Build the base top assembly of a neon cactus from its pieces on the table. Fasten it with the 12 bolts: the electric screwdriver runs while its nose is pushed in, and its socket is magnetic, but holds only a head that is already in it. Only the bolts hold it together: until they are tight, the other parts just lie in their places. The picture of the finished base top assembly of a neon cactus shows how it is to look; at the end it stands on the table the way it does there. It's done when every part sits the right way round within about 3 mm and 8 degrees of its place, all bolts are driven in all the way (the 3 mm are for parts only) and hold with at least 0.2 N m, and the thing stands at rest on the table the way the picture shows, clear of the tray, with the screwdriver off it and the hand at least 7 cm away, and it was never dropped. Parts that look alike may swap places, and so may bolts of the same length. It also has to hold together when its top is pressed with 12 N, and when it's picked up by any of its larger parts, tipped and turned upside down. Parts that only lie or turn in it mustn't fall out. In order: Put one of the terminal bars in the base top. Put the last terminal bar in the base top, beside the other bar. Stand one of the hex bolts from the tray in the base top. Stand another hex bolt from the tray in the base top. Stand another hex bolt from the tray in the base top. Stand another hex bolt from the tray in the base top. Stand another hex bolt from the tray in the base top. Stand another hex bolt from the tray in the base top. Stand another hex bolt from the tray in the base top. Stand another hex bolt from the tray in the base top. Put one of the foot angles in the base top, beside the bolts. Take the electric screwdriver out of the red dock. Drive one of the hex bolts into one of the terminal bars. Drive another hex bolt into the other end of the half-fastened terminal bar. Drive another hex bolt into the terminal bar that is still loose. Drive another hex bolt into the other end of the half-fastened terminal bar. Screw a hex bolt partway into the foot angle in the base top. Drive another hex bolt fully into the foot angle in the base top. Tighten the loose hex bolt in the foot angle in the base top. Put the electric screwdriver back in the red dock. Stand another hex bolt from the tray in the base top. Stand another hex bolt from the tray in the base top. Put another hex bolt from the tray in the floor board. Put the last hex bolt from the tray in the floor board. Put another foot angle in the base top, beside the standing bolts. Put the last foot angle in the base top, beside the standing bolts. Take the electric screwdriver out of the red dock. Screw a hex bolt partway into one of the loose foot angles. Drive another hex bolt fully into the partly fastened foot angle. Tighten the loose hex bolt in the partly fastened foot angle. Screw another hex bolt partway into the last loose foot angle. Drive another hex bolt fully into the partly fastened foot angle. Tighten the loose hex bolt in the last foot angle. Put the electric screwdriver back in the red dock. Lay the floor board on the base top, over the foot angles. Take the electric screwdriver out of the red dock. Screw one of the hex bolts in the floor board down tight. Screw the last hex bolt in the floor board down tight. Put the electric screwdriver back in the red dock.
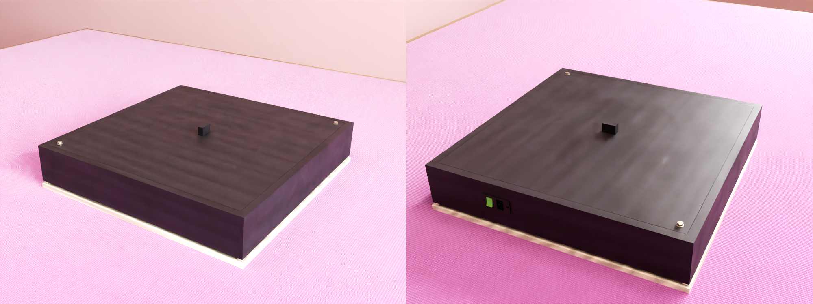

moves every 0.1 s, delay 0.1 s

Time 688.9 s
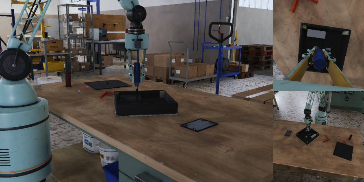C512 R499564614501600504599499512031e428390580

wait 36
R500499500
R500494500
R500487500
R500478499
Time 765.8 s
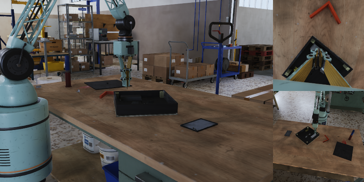C512 R481575642500600498574501568006e425395602

R477504531502482501500
R477506531501482501500
R476506531501481501500
R476506532501481501500
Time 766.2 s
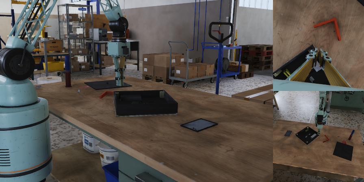C512 R471577655501600498552501585006e421396610

R477505532502482501500
R478506532502482502500
R478505531501482502500
R478506532501482501500
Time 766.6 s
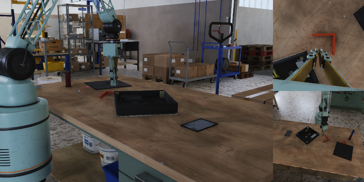C512 R461579669501600498527502596006e417399619

R478505532502482501500
R478505532502481501500
R478505531501481501500
R478505530501482501500
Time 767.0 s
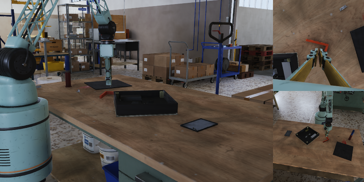C512 R452581683501600498499502600006e412402628

R478505530501482501500
R477505530502482501500
R477505531502482501500
R477504530501482501500
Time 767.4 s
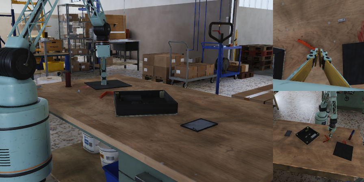C512 R442583696501600498472502596006e407405636

R477504531501482501500
R478504531501482501500
R478506531502481501500
R478507530502482501500
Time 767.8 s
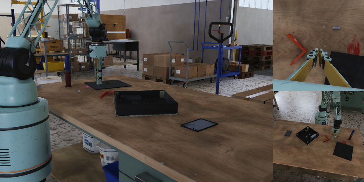C512 R432585709501600498446502584006e402409644

R480508528501484501500
R484511523501486501500
R490513516501490501500
R494512509502495501500
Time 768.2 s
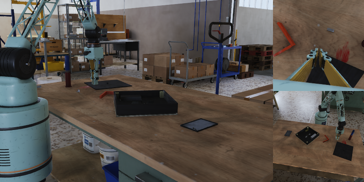C512 R424589720501600498428502570006e398414652

R498509504
hold
hold
hold
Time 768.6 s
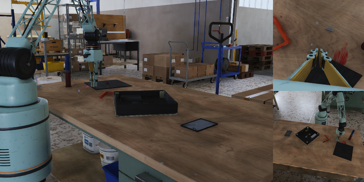C512 R423592722500600499426501568006e399415653

hold
hold
hold
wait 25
R502501502
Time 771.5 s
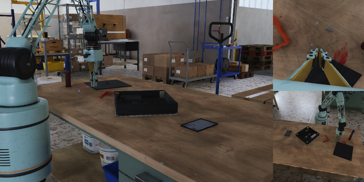C512 R423592722500600500426500568006e399415653

R504503505
R505504506
R504503505
R503502503
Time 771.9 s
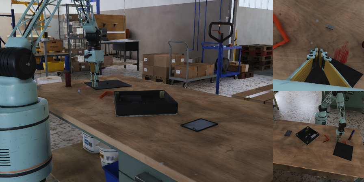C512 R425593724500600499426500568006e400417655

hold
hold
hold
R499501500
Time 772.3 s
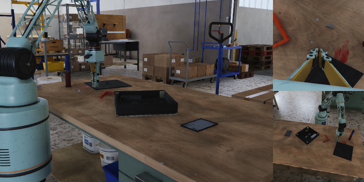C512 R426594724500600500426500568006e400417655

hold
R500502500
R500502500
hold
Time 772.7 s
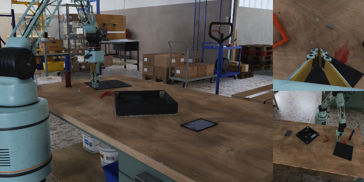C512 R425594724500600500426500568006e400417655

hold
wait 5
R500501500
R500502500
hold
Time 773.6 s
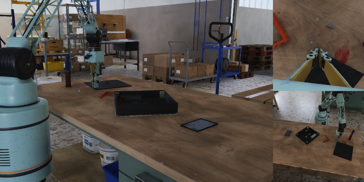C512 R425595724500600500426500568006e400418656

hold
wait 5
R500501500
R500502500
R500502500
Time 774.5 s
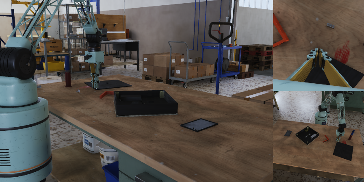C512 R425595724500600500426500568006e400418656

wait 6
R500500500500500500506
hold
hold
hold
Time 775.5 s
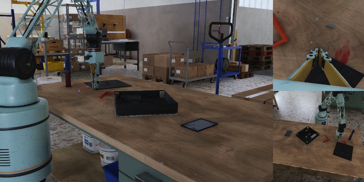C512 R425596724500600500426500568013e400418656

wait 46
R500499500
R500493500
R501485500
R501475499
